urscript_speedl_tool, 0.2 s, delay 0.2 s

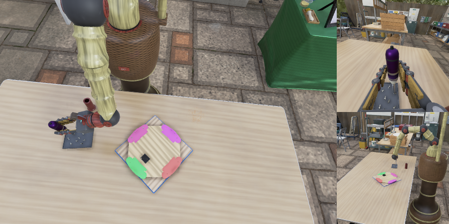R -447 804 301, -91 41 -4, -10 -11 99, 34. Base. Camera 959, 7 89 45, 100 -8 0

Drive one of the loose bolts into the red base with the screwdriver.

speedl(in_tool([0.010, -0.080, 0.026, 0.19, -0.22, -0.60]), a=5)
rq_move(215)
set_base([0.000, 0.000, 0.00])
